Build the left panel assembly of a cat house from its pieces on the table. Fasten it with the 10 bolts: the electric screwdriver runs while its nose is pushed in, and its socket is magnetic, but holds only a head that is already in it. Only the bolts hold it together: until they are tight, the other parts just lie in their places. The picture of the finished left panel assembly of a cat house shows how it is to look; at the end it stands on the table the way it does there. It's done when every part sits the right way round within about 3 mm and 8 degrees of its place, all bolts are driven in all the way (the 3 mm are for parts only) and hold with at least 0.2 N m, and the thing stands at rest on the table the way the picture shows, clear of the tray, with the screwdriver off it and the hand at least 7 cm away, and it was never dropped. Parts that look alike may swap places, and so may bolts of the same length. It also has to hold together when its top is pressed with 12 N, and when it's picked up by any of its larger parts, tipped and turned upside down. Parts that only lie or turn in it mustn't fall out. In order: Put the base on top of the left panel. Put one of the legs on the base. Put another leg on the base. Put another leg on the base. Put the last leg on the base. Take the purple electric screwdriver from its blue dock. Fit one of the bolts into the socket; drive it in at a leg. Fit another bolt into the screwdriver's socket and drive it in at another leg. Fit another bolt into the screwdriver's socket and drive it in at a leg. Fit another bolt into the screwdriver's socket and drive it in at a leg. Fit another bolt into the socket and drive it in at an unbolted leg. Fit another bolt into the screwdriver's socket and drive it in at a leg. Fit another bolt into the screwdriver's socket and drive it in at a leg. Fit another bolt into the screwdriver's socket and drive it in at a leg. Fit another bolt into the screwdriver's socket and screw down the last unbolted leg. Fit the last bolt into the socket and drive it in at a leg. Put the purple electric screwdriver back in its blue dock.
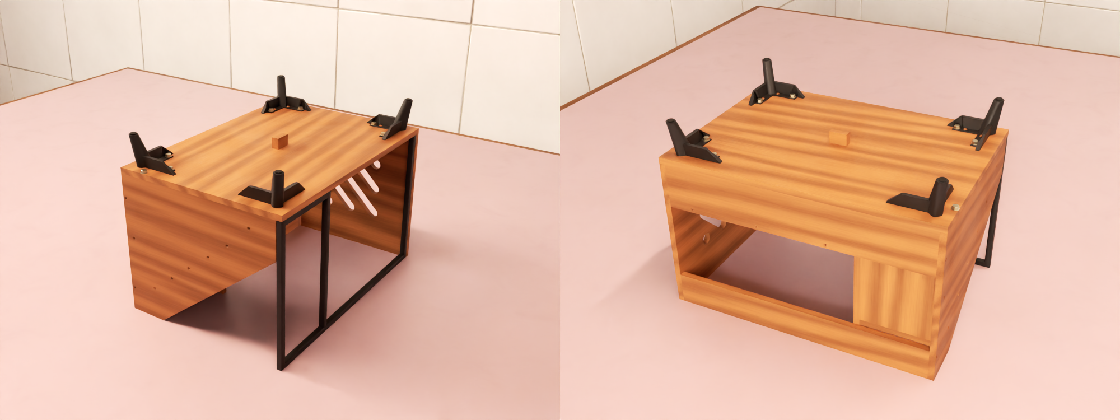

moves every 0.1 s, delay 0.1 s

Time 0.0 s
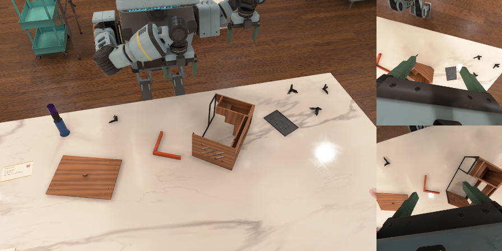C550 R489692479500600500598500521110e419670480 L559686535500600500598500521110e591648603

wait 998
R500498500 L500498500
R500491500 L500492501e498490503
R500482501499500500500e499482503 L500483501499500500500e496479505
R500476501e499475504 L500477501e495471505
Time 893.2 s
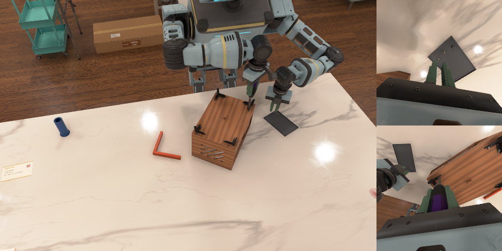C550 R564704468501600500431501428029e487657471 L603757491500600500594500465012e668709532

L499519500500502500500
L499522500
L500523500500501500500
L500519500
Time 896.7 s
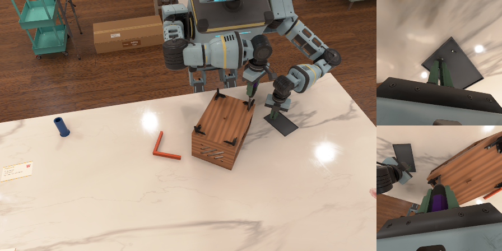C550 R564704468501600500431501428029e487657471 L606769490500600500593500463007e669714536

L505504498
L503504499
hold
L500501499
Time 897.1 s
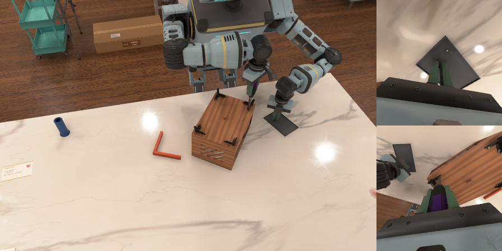C550 R564704468501600500431501428029e487657471 L608770489500600500593500463007e669714536

L500500499500500500506
hold
L500500500
hold
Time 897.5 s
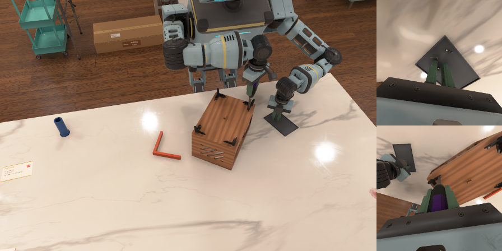C550 R564704468501600500431501428029e487657471 L608770489500600500593500463013e669714536

hold
L500499500
L499496499500500500497
L499490497500500500508e500493494
L498485494
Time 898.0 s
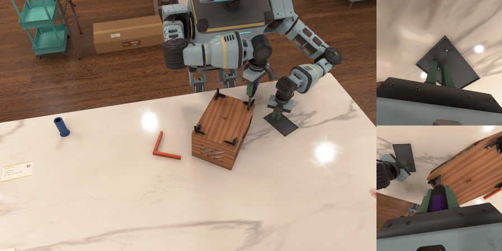C550 R564704468501600500430501428029e487657471 L608769489500600500593500463009e669713536

L497482492
L496484492
L497488493
R499505499 L498493495
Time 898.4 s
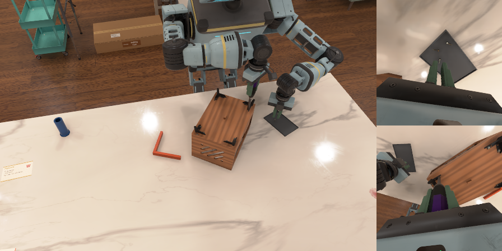C550 R564704468501600500431501428029e487657471 L606762486500600500593500463011e668710533

L500496497500500500503
hold
L500500499500500500497
hold
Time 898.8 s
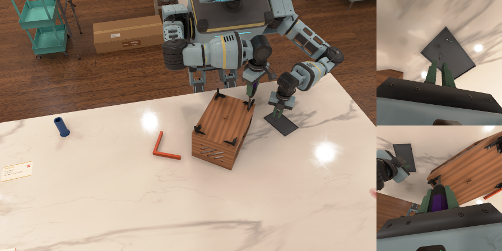C550 R564704468501600500431501428029e486657471 L606760485500600500593500463014e668710531

hold
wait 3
L500501500501500500503
hold
L500500500500500500497
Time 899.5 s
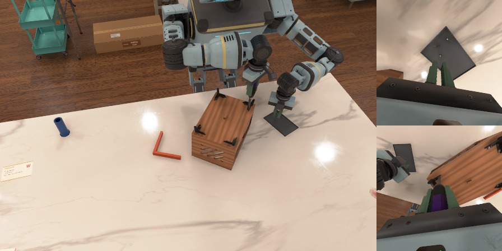C550 R564704468502600500431501428029e486657471 L606760485500600500593500463014e668710531

hold
hold
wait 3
L500501499500500500503
hold
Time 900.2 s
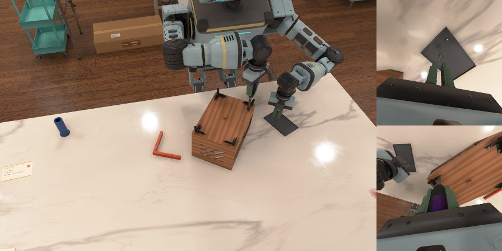C550 R564704468502600500431501428029e486657471 L606760485500600500593500463011e668710531

L500500500500500500497
hold
L500500500500500500497
hold
